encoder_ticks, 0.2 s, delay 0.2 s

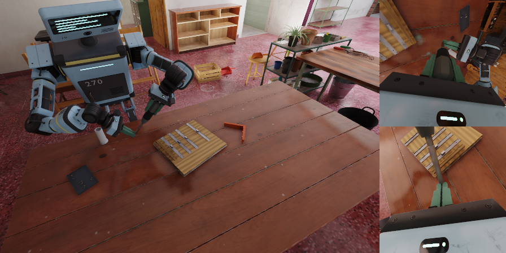R joints 84 17 -61 96 -115 66 -9, 525 76 139, 18 66 -73, 97 -26 0, 2. L joints 100 38 -50 80 106 -100 29, 555 188 270, -16 -60 -79, -20 -76 62, 34. Torso joints 403. Base. Camera 1260 88 766, -70 29 -66, 40 91 -3
3001,2236,1350,3142,742,2801,1944,2,3185,2480,1479,2953,3258,913,2377,34,403,0,0,2048

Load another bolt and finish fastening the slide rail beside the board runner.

2994,2243,1352,3148,742,2792,1938,0,3181,2480,1479,2958,3258,918,2379,0,403,0,0,2048
